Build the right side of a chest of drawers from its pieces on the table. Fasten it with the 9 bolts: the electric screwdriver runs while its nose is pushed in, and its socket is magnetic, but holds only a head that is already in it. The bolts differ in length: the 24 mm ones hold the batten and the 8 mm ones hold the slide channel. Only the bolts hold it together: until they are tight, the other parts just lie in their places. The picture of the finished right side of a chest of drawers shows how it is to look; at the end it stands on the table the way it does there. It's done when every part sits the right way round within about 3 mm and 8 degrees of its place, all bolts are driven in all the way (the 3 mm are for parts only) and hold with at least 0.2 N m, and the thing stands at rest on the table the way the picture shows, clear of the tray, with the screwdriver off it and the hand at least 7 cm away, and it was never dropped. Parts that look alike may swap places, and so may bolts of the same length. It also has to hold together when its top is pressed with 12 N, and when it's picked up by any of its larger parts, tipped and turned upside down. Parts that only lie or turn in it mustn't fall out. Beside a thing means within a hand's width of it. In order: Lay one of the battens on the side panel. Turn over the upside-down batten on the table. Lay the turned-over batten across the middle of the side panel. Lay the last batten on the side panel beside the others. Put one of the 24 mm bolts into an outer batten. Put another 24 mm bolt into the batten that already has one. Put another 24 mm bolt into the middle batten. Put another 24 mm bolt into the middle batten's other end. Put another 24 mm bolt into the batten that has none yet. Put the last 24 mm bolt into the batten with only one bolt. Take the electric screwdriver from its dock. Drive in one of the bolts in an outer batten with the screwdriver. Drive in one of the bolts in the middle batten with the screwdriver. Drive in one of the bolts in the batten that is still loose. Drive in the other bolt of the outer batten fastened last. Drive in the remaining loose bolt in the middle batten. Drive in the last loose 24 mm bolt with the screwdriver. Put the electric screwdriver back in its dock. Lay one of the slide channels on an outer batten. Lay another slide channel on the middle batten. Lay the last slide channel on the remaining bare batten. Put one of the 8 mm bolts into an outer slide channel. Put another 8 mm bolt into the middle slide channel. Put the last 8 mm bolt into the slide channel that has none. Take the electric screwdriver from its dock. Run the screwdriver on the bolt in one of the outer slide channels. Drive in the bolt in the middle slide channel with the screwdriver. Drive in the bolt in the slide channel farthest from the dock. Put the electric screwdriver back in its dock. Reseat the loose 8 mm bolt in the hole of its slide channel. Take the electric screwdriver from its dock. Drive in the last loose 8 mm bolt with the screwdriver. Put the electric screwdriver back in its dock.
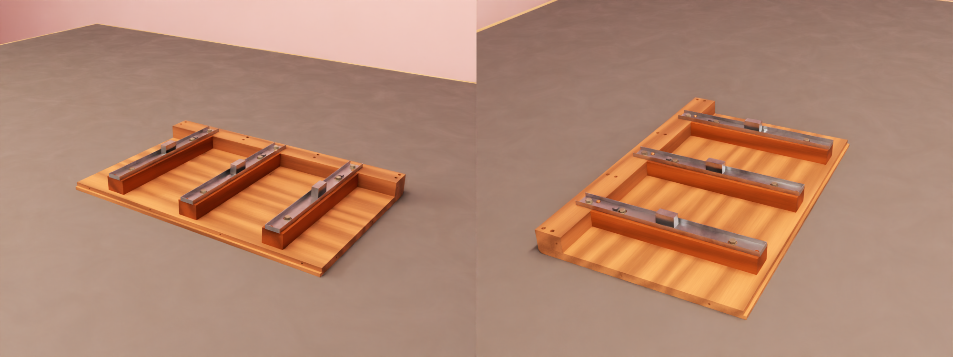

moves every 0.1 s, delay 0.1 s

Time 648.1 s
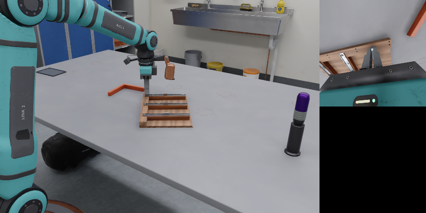C523 R486616561500600499501501600006

R501501499
R501501499
R501501499
hold
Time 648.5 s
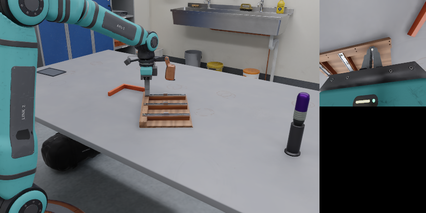C523 R487617561500600499501501600006

R500500499
R499500499
R498500499
hold
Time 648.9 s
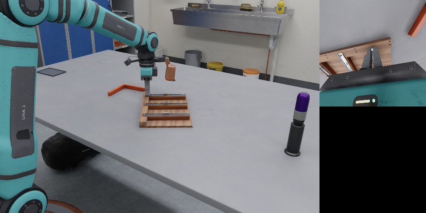C523 R487617561500600499501501600006

hold
R499499499500500501500
R500499499
hold
hold
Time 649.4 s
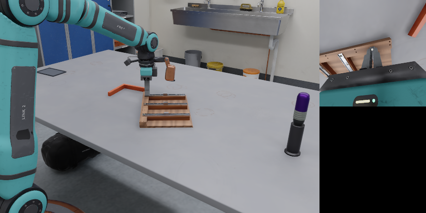C523 R487617561499600499501501600006

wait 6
R500498499
R500498499500500500515
R500498499500500500503
hold
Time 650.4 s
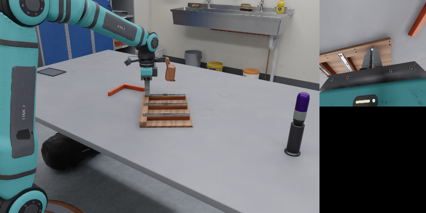C523 R487617561499600499501501600014

hold
hold
R499497499
R499496499
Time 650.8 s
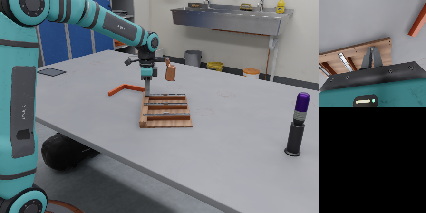C523 R487617561499600499501501600008

R499495499
R500495499500500500514
R500494499
R500494499
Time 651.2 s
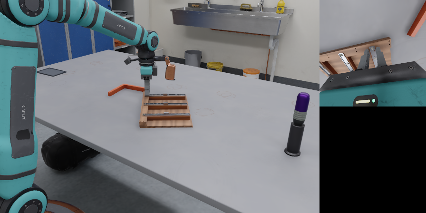C523 R487616562499600499501501600022

hold
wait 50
R500498499
R500494499
R500488499
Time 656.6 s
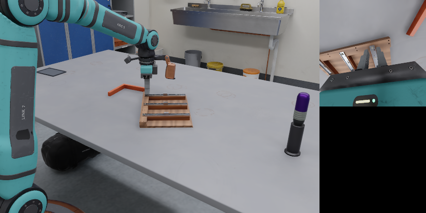C523 R487615562499600498501502600022

R501476497
R504467495
R514465486
R525471477
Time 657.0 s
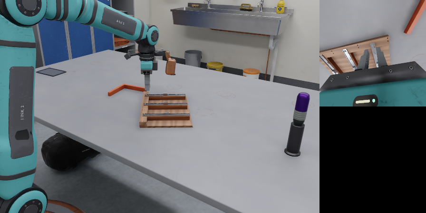C523 R487611561499600498501502600022

R537479466501499500500
R544483461501499500540
R546484457
R547483456500499499500
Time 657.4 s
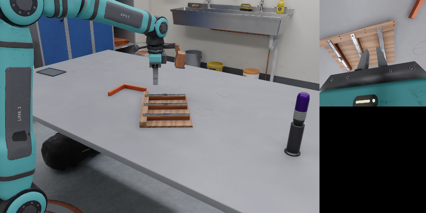C523 R496601553499600499501501600022

R547483455500498499500
R548484455
R548486455
R548486455499499499500
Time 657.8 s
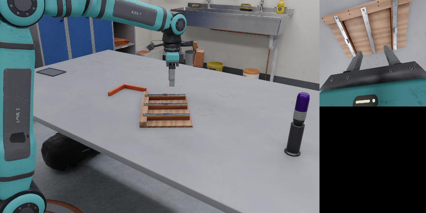C523 R514595536499600500499500600062

R548487456
R548487457499498500500
R548486458
R548484458500498500500
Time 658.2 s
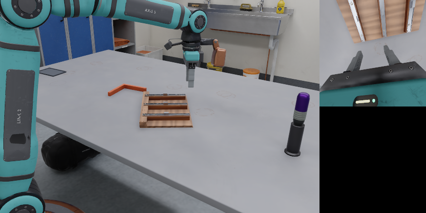C523 R531591521499600499498500600062

R547484458
R548485458500499499500
R549484458
R550484457499499499500
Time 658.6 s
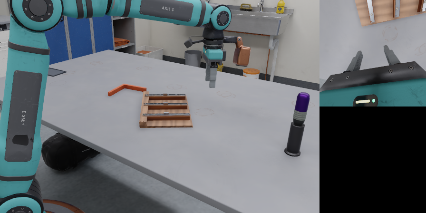C523 R548585506498600500496500600062

R548483457500498499500
R546485457
R546486458
R547487457499499500500
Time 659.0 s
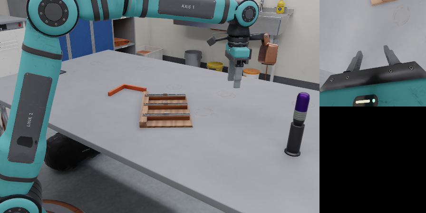C523 R565580491499600500494500600062

R547485457
R547484455499498500500
R546484456
R545485456500499499500
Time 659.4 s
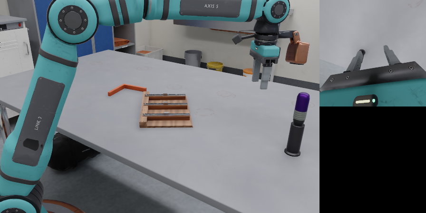C523 R580576478498600500493500600062

R544485457500499499500
R543484459
R536486466
R527490476500499500500
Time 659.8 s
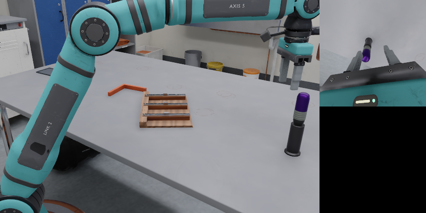C523 R598570460499600500491500600062

R514497487
R506503495
R501507499
R499506501
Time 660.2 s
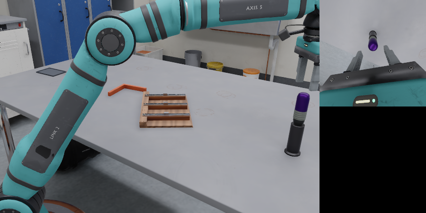C523 R605569454499600500491500600062

R498503501
R498500501
R499499500
hold
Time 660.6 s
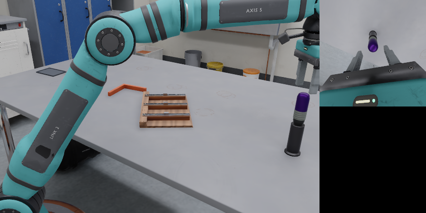C523 R605571454499600500491500600062

hold
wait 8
R498500501
R498503501
R498509501
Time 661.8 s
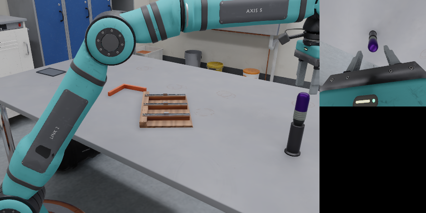C523 R605571454499600500491500600062

R499516500499500499500
R499521500
R499523501
R499526501
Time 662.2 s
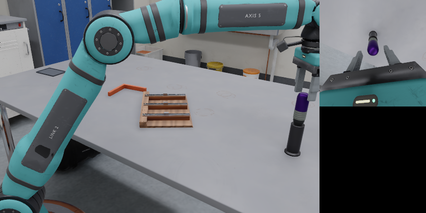C523 R605577454499600499491501600062

R499530501
R498532500
R498529500
R498522500
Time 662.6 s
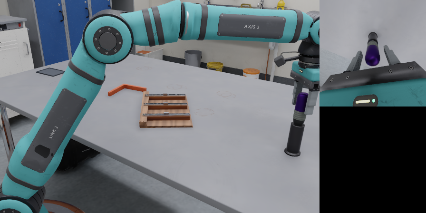C523 R605588454499600499491501600062

R498513500
R499506500
hold
hold
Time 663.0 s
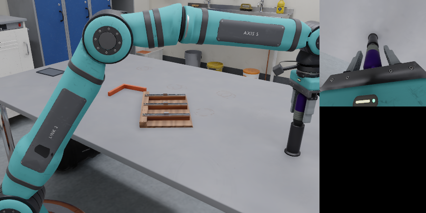C523 R605594454499600499491501600062

R499498501500500500460
R498498501500500500460
R498498501500500500460
R498499500500500500463
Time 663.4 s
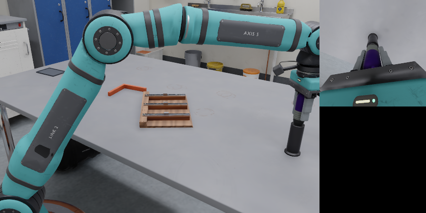C523 R605594454499600499491501600035

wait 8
R499498500
R499495500
R499488500
R499475500
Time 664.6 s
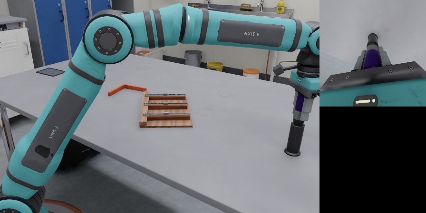C523 R605594454499600499491500600035

R500460500
R500450500
R499445500
R498445500
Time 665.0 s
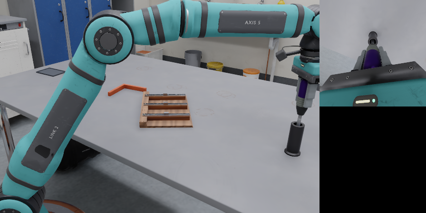C523 R606583454499600499491501600035

R496448501
R491458504500497500500
R483470508500494500500
R468485514500489500500
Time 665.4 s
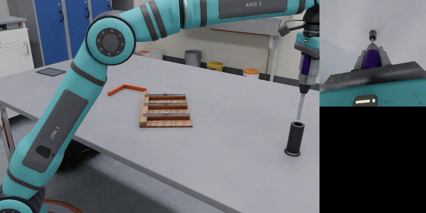C523 R604565455499600499489501599035

R456496520500485500500
R446502523500482500500
R443504525500481500500
R442506527500480500500
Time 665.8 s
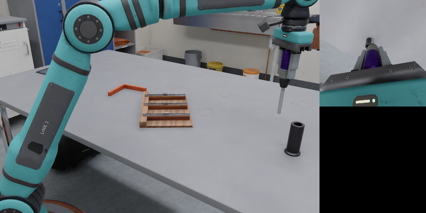C523 R592563461499600499474501597035

R442507528501480500500
R443508529501480500500
R443507528501480500500
R443508528500480500500
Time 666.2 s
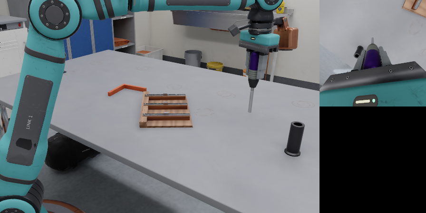C523 R570567472500600499449501586035

R443508527500480500500
R443508527500480501500
R443507526500480501500
R443507527500480500500
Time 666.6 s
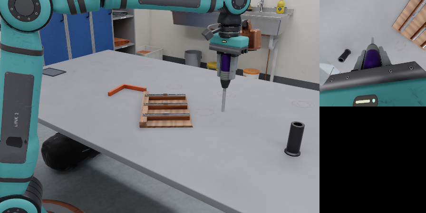C523 R551571481500600499429501571035

R443506527501480500500
R443505528501480500500
R442506527500480501500
R442507528500480500500
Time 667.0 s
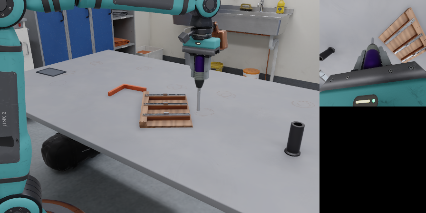C523 R531574491500600499414501551035

R443508527500480500500
R444508527501480500500
R444507527501480501500
R444507527501480501500
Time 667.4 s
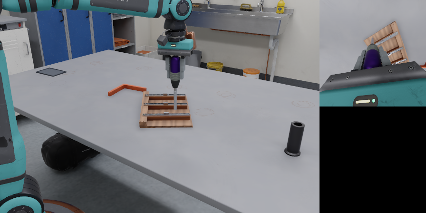C523 R514577500501600498405501532035

R446506526500480501500
R452506524500483501500
R462506519500486501500
R475508512
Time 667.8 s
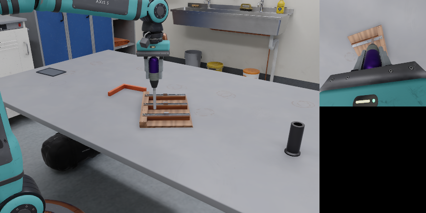C523 R495580509501600498400501508035

R487510505501496500500
R495509501
R498506500
R499502500
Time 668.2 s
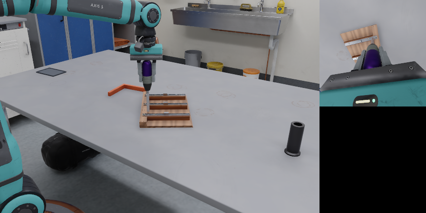C523 R489585512500600499400500501035

hold
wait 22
R498498499
R496498500500499500500
R494499500
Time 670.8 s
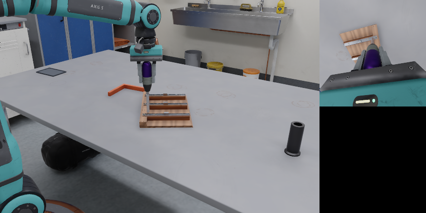C523 R488585512500600499400500501035

R493499501
R492500501500500501500
R492500501
R493500501
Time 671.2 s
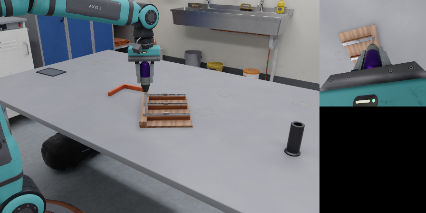C523 R486585513500600499400500500035

R495500500
R497500500
R498501499
hold
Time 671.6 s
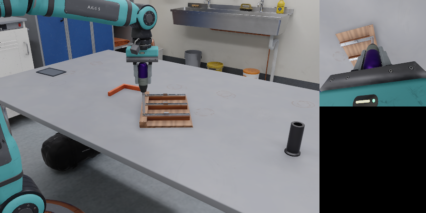C523 R485586513500600499400500500035

R499500500
R500500500
R500501500
hold
